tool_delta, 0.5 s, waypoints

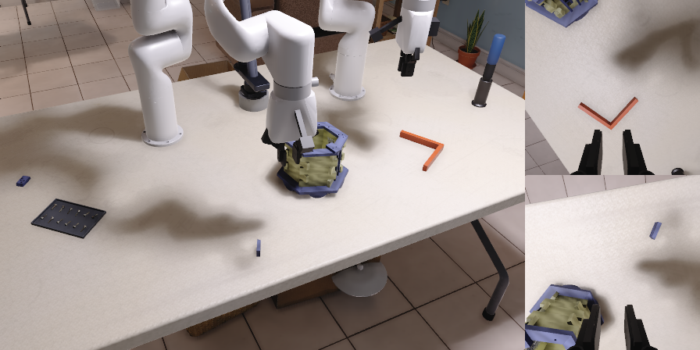R 59 610 860, 0 100 0, -96 0 -27, 24. L 373 542 1156, 0 100 0, -4 0 100, 20. Camera 1572, 0 62 79, 100 0 0

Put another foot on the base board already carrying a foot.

R544565570500500527499 L500500501
